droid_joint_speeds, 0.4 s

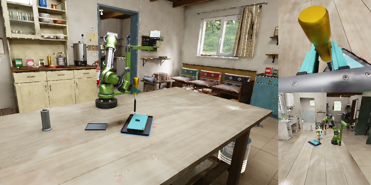R joints 5 20 -24 120 22 109 -2, 316 39 184, 1 88 -48, 100 -1 0, 29. Camera 1120 -569 438, -76 60 -25, 61 79 3

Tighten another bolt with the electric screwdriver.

[-0.01, 0.05, 0.01, 0.03, 0.06, -0.06, -0.04, 1.00]
